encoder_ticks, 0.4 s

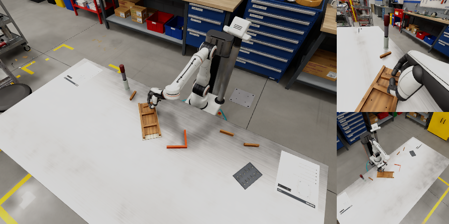R joints 5 -6 110 -75 102 115, 475 -224 834, 34 -31 -89, -70 -71 -2, 0, tips 24 51 155, 26 80 157, 9 63 91, -14 60 82, -31 59 74. Torso joints 179. Base. Camera 1155 350 1847, -53 -32 -78, -52 86 0
2106,1981,3305,1190,3208,3359,0,24,51,155,26,80,157,9,63,91,-14,60,82,-31,59,74,179,0,0,2048

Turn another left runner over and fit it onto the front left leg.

2139,2006,3314,1193,3179,3397,0,25,55,152,26,77,156,9,63,92,-14,60,82,-30,58,75,179,0,0,2048
